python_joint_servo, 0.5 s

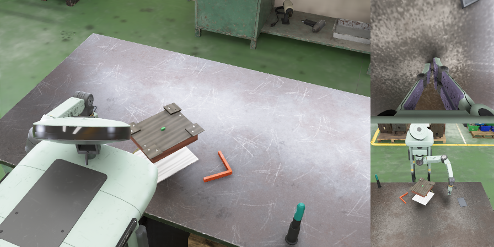R joints -83 105 109 83 73 74 -70, 647 406 17, 0 0 -100, 96 -27 0, 6. Torso joints 616. Base. Camera -470 -560 1448, 67 29 -69, 39 -92 -1
arm.servo_j([-1.447, 1.824, 1.898, 1.455, 1.271, 1.287, -1.220])
arm.gripper.move(0.006)
torso.move(0.616)
base.move(0.000, 0.000, 0.000)

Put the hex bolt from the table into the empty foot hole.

arm.servo_j([-1.457, 1.843, 1.859, 1.450, 1.231, 1.322, -1.162])
arm.gripper.move(0.000)
